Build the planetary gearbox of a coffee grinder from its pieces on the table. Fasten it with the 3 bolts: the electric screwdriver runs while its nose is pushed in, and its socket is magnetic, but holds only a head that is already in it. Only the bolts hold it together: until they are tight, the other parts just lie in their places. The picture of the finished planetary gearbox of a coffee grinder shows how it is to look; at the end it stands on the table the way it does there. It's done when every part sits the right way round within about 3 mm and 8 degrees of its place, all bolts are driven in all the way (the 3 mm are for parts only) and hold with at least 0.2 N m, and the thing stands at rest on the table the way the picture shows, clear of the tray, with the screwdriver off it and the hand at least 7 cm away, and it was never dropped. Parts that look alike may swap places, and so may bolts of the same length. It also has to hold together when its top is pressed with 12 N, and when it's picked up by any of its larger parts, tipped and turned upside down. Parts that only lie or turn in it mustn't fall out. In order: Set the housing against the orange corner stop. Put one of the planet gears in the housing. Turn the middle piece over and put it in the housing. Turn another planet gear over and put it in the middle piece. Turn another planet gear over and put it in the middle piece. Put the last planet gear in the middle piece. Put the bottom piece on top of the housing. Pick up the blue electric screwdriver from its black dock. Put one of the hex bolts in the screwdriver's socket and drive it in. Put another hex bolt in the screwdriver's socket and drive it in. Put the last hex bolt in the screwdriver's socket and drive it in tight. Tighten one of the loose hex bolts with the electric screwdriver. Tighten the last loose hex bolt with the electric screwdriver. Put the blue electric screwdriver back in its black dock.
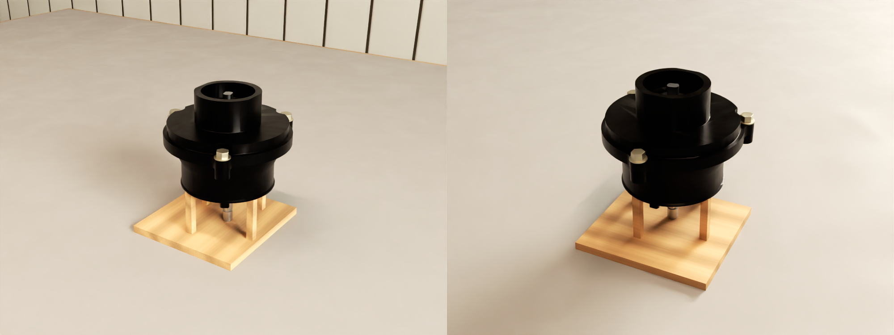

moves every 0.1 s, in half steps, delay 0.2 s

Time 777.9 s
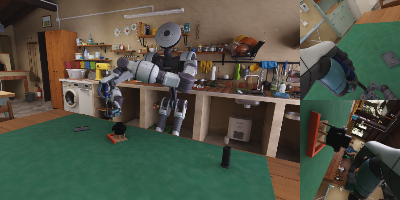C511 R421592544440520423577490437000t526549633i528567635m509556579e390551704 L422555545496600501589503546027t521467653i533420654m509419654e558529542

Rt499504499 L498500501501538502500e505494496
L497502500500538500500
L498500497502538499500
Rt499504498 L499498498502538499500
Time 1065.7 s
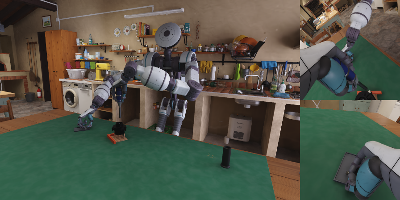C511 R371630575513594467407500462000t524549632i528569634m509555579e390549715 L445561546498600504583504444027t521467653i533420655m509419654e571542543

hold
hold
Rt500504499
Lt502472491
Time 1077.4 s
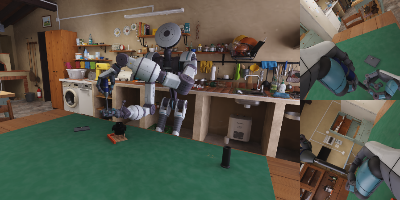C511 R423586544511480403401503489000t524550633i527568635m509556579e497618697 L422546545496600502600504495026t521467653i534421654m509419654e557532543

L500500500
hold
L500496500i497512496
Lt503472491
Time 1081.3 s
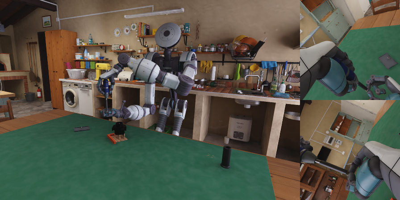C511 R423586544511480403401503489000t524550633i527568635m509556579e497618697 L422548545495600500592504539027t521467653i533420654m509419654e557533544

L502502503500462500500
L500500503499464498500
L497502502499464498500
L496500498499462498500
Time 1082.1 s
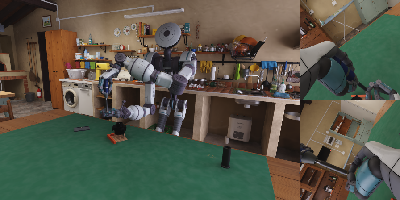C511 R423586544511480403401503489000t524550633i527568635m509556579e497618697 L422548544496600498555503583026t521466653i533420654m509419654e547533547

hold
Ri501494496
hold
hold
hold
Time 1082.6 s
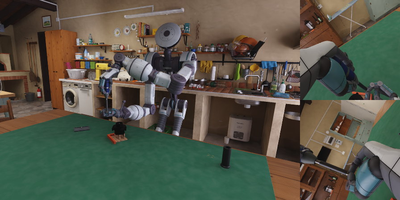C511 R423586544511480403401503489000t524550633i527568635m509556579e497618697 L422548544497600497548504588026t521466653i533420654m509419654e544532548

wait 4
L500500500500504500500
L502500499500516500500
L503498500500530500500
Rt501504498 L504498502501536502500
L500498503501538502500e531500488
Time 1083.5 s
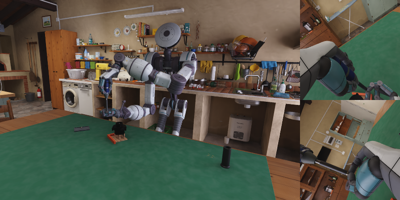C511 R423586544511480403401503489000t524550633i527568635m509556579e497618697 L422548544497600497552504585026t521466653i533420654m509419654e545532547

L496500501500538500500
L494500499500538500500
L500500497501538502500
L505498496501538502500
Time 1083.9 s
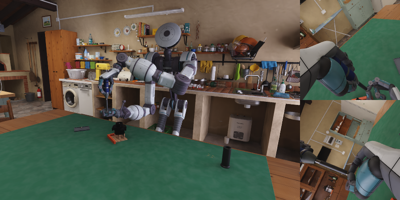C511 R423586544511480403401503489000t524550633i527568635m509556579e497618697 L422547545497600498573504568026t521466653i533420654m509419654e551532545

L504498499501538502500
L502498503501538502500e521498494
L500498503501538502500
L498498501501538502500
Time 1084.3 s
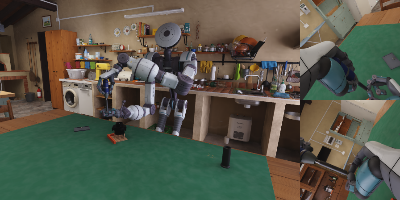C511 R423586544511480403401503489000t525549633i527568635m509556579e497618697 L422547544496600499589504545026t521466653i533420654m509419654e556533544

Ri501495497 L497500500501538502500
L499500496501538502500
L500498500500538500500
L501498502500534500500
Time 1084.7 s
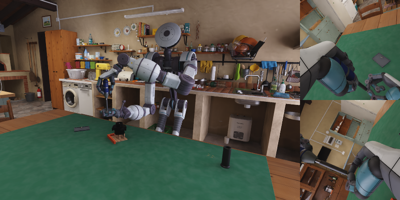C511 R423586544511480403401503489000t525549633i528568635m509556579e497618697 L422547545496600500598504518026t521466653i533420654m509419654e558532543

L501498502501520502500
hold
hold
hold
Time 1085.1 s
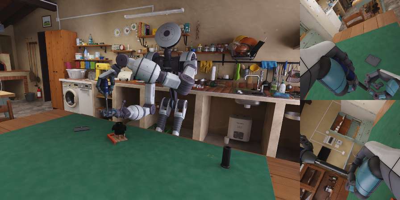C511 R423586544511480403401503489000t525550633i527568635m509556579e497618697 L422547545496600501600504496026t521466653i533420654m509419654e557532543

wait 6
Lt502472491
hold
L501496502
hold
L500494500500500500500i499512496
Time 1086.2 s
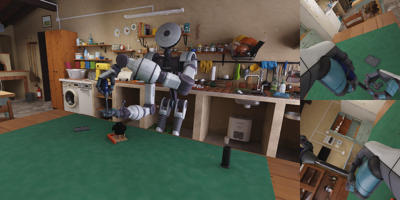C511 R423586544511480403401503489000t525550633i528568635m509556579e497618697 L422547545496600502600504496026t521466653i533420654m509419654e557532543

hold
hold
hold
hold
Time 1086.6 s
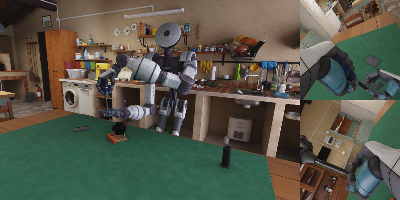C511 R423586544511480403401503489000t525550633i528568635m509556579e497618697 L422547545496600502600504496026t521466653i534421654m509419654e557532543

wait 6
L500496500
L500492500
L501484502
L501474502
L501466502t503472491
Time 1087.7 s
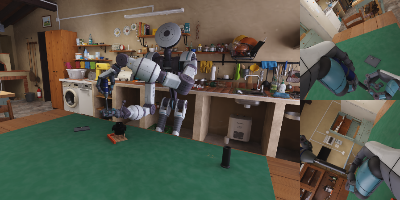C511 R423586544511480403401503489000t525550633i528568635m509556579e497618697 L422546544496600502600504496026t521466653i534421654m509419654e557532543

L500462500
L500466500e495474494
L500476500
L500486500
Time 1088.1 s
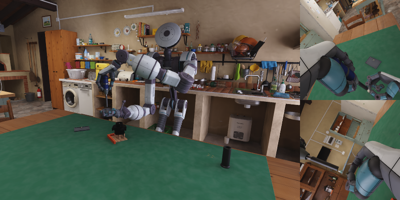C511 R423586544511480403401503489000t525550633i528568635m509556579e497618697 L422541545496600502600504496026t521466653i534421654m509419654e556529543

L500492500
hold
hold
hold
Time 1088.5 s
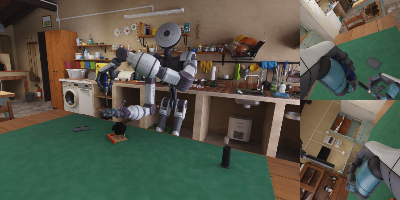C511 R423586544511480403401503489000t525550633i528568635m509556579e497618697 L422537545496600502600504496026t521466653i534421654m509419654e555526542

L501496502
hold
Li497511497
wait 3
Li498512496m500514494
Rt500505498
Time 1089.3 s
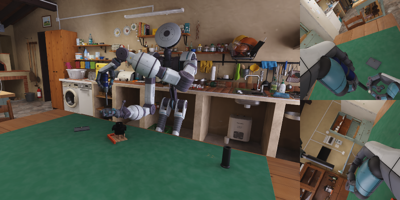C511 R423586544511480403401503489000t525550633i528568635m509556579e497618697 L422537545496600502600504496027t521466653i533420654m509419654e555526542

hold
hold
hold
hold
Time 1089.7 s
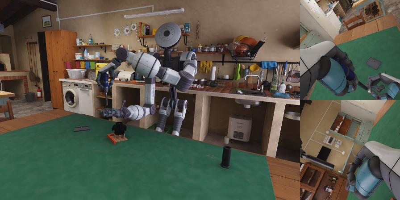C511 R423586544511480403401503489000t525550633i527568635m509556579e497618697 L422537545496600502600504496027t521466653i533420654m509419654e555526542

hold
hold
hold
Lt502472491
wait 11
L500498500
L498504501499500498500
L500508503
L501510504497500500500
L504508502
L502508503497500500500
L502508503
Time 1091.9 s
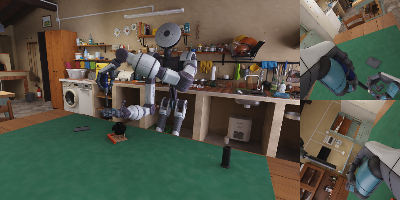C511 R423586544511480403401503489000t524550633i527568635m509556579e497618697 L422539545497600501600503496027t521466653i533420654m509419654e555527542

L500508503
Rt501505497 L501508502
L503508500
Ri501495498 L503510500
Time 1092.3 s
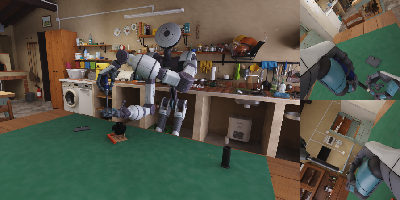C511 R423586544511480403401503489000t524550633i527568635m509556579e497618697 L423542545497600500600503496027t521466653i533420654m509419654e556528542

L503510500
L500508500
L500506500t501472491i499511497
L499504498
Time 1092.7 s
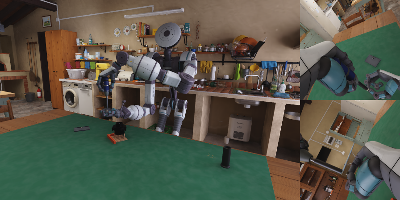C511 R423586544511480403401503489000t525550633i528568635m509556579e497618697 L423544545497600500600503495027t521466653i533420654m509419654e557530542

L499504498
L499502498
L498502501t502472491
hold
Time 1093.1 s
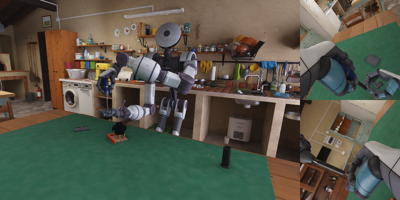C511 R423586544511480403401503489000t525550633i528568635m509556579e497618697 L423546545497600500600503495026t521466653i534420654m509418654e557530543

L500500500
L500500500
hold
L500500500
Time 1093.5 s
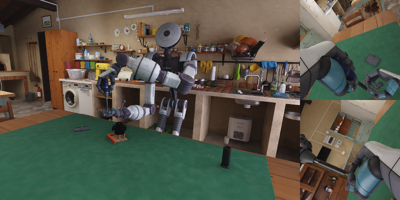C511 R423586544511480403401503489000t525550633i528568635m509556579e497618697 L422547545497600500600503495026t521466653i534420654m509418654e557531543

L500500500t503472491
L501502502m499515494
R500498500 L501496502
Ri501495497 L500496500
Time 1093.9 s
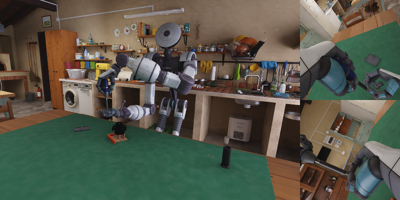C511 R423586544511480403401503489000t525550633i528568635m509556579e497618697 L422547545497600500600503496026t521466653i534420654m509418654e557531543

hold
hold
hold
hold
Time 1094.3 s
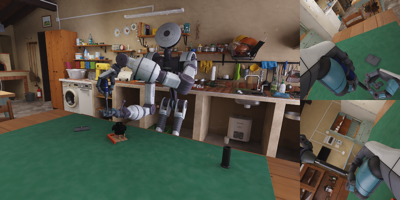C511 R423586544511480403401503489000t525550633i528568635m509556579e497618697 L422547545497600500600503496026t521466653i534420654m509418654e557531543

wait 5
L501498502500494500500
L503500500500478500500
L504502502498466501500
L501502502498462501500
L498500501500462500500
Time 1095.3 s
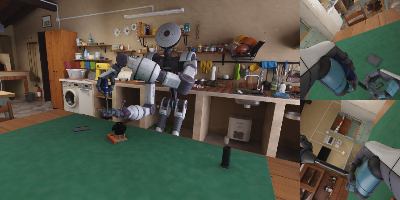C511 R423586544511480403401503489000t525550633i528568635m509556579e497618697 L423547545497600500600503502026t521466653i534420654m509418654e557531543

L497500500500464500500
L496502498499464498500
L499502498499462498500t503472491i497512497
Rt500504498 L503500500500462500500
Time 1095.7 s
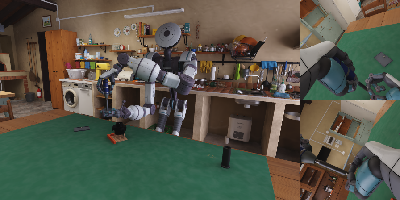C511 R423586544511480403401503489000t525550633i528568635m509556579e497618697 L422547545497600499595503530026t521466653i534420654m509418654e557532543

L504500502500462500500e487496503
L502502506497462500500
L498502504497464500500
L497502502499464498500
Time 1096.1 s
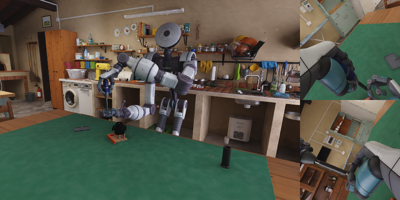C511 R423586544511480403401503489000t525550633i528568635m509556579e497618697 L423547545497600499583503555026t521466653i533420655m509418654e554532544

L496502498500462497500
L499502498499462498500
L500502500499464498500e470492510
L503502500499470498500
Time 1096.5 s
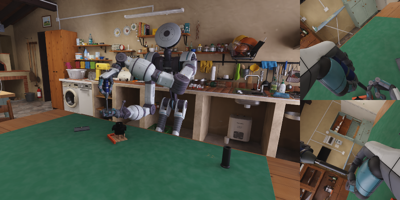C511 R423586544511480403401503489000t524550633i528568635m509556579e497618697 L422547545498600498565503576026t521466653i533420655m509418654e548531546

L501500502499484498500
hold
hold
hold
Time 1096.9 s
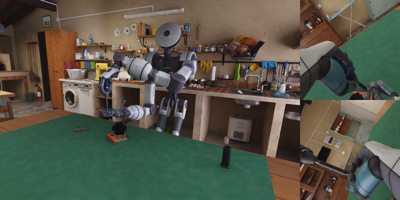C511 R423586544511480403401503489000t524550633i528568635m509556579e497618697 L422547545499600497548503588026t521466653i533420655m509418654e544531548

hold
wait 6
L503500500500512500500
L504500502500526500500
L504500502500534500500
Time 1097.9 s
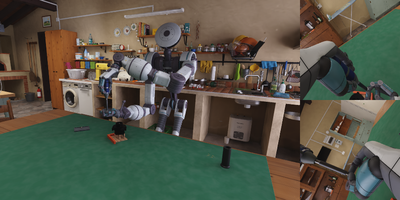C511 R423586544511480403401503489000t524550633i528568635m509556579e497618697 L422547545499600497549503587026t521466653i533420655m509418654e543530548

L500500503500538500500t502472491
L498500501501540502500e529500488
L498500497503538500500
L500500497501538502500
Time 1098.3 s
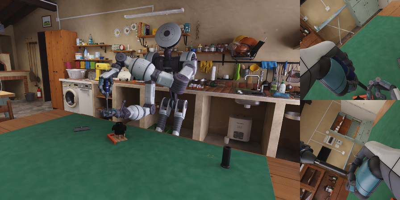C511 R423586544511480403401503489000t524550633i528568635m509556579e497618697 L422547545499600497569503572026t522466653i533420655m509419654e548531546

L502500499500538500500
L506500501500538500500
L506500501501538502500
L502500503501538502500
